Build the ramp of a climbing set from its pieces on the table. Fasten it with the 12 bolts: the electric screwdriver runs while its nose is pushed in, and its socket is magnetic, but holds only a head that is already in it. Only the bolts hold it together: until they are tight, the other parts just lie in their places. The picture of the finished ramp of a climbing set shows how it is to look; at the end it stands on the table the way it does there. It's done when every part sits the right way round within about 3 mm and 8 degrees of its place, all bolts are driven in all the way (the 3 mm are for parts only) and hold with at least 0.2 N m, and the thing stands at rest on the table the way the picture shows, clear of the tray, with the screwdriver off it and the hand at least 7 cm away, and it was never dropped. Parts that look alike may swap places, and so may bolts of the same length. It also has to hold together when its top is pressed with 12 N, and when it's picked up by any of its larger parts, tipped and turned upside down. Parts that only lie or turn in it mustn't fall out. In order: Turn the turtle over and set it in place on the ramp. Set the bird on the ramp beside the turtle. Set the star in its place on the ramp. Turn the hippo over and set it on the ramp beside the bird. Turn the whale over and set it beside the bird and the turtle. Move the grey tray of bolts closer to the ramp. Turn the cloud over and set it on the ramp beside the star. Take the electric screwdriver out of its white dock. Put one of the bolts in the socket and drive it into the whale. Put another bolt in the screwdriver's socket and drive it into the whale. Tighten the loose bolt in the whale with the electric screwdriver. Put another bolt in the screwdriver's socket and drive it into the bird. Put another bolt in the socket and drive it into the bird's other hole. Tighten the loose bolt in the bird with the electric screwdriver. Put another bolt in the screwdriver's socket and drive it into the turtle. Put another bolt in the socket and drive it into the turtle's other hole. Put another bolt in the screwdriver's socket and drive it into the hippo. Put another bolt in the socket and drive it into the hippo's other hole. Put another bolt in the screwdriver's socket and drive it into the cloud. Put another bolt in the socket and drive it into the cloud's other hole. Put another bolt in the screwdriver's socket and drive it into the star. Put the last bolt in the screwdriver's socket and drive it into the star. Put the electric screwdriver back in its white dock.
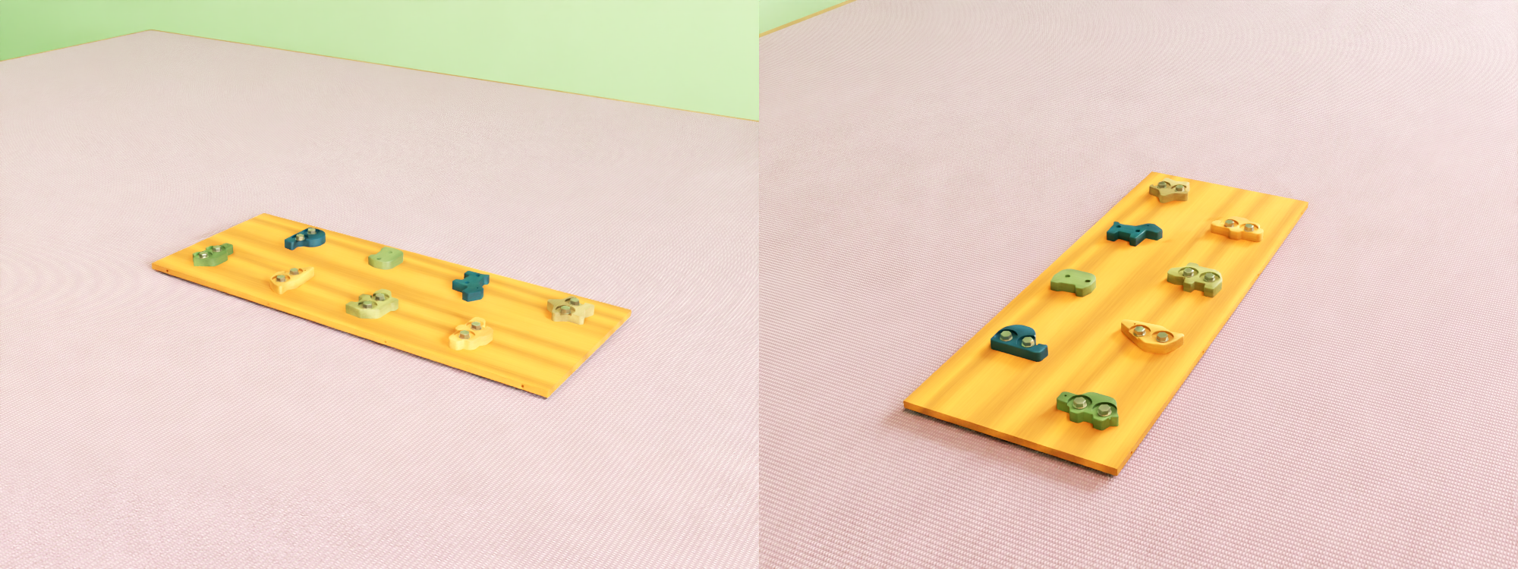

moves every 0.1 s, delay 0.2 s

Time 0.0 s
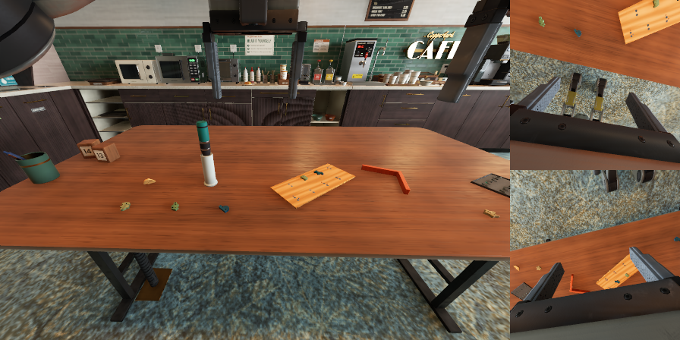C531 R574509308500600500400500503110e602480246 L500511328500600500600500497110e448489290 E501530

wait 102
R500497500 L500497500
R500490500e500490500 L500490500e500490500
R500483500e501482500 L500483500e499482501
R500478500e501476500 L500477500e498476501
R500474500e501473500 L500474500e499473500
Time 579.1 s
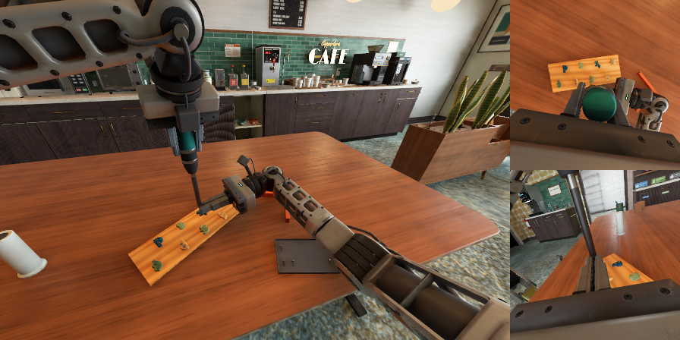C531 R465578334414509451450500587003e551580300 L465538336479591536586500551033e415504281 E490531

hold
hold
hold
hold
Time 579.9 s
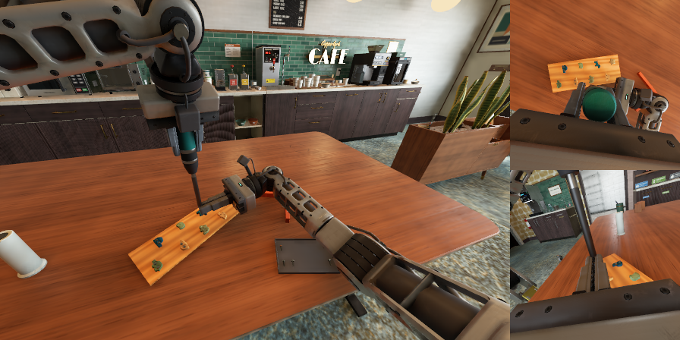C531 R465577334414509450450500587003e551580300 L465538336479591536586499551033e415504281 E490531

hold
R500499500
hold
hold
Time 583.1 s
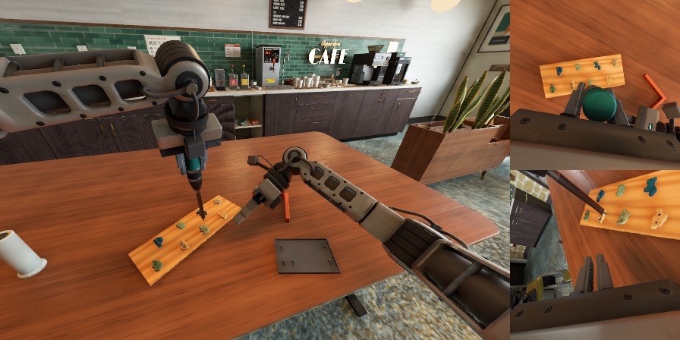C531 R489587331431561461506558581008e574572302 L464554341479591535586500551032e414511284 E490531

R528510485493525471500 L500514501
R528509486495526472500e515490497 L501508499
R528508486496528473500 L500503499
R529508485498529474500
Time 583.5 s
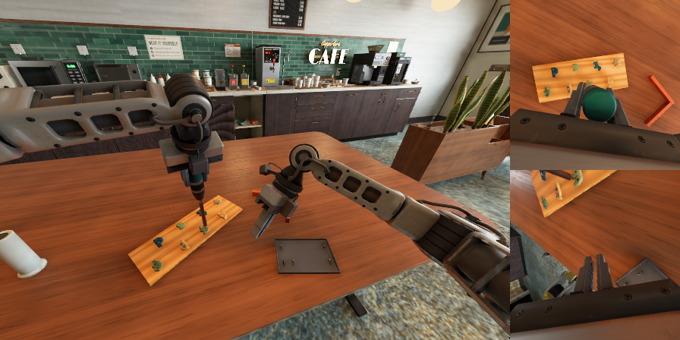C531 R502591324453584474559552562008e585565301 L463563342479591535586500550032e413516285 E490531

R531508485501530476500
R529507486503531477500
R526507487505532478500e504489502
R521509490506526483500e504488503
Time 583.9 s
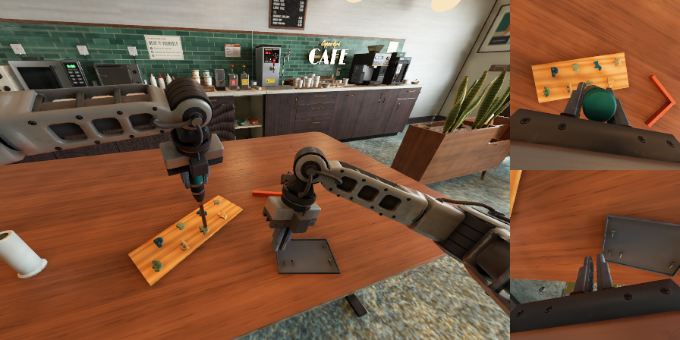C531 R515595318479597489594523525008e591561300 L463563342479591535586500550032e413517285 E490531

R516511492504516490500 Le501497499
R510513495502508495500
R504514498501503498500
R500512499
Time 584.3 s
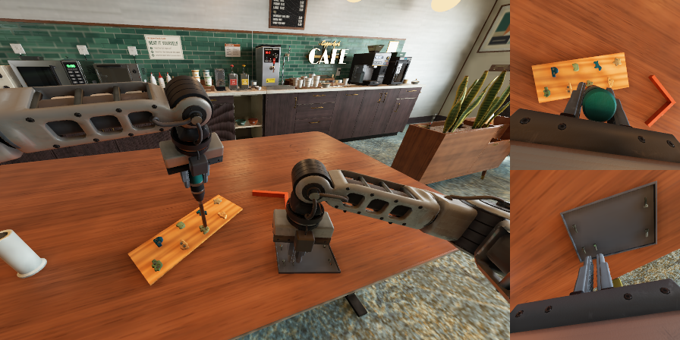C531 R523598314499600500600501494008e593557300 L463563342479591535586500550032e413516285 E490531

hold
hold
hold
hold
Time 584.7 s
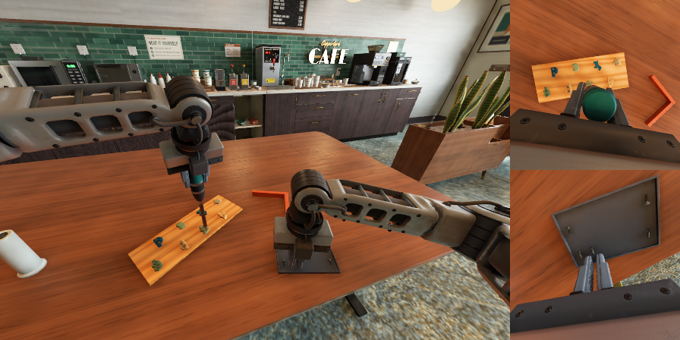C531 R524602313500600501600500492008e594559299 L463563342479591535586500550032e413515285 E490531

hold
hold
hold
hold
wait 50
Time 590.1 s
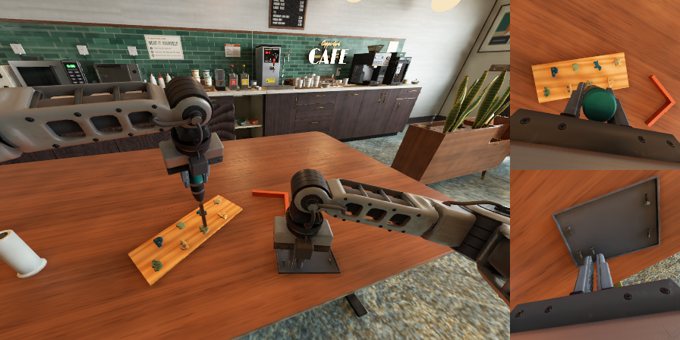C531 R524602313500600501600500492008e594559299 L463563342479591535586500550032e413515285 E490531

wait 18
R500501500 L500499500
R500505502499498500500 L499500502499500499500
R499508503 L498501503
R499509502 L498502502
